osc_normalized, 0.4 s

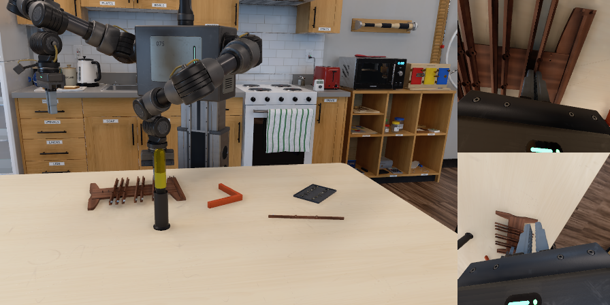R 474 -271 287, 1 0 -100, -43 -90 0, 8. L 328 30 28, -1 0 -100, -52 86 0, 3. Base. Camera 1432 709 503, -90 -34 -27, -36 93 2

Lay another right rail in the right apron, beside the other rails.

[0.000, 0.000, 0.000, 0.000, 0.000, 0.000, 0.83, -0.004, -0.010, -0.026, 0.000, 0.000, 0.000, 1.00, 0.000, 0.000, 0.000]
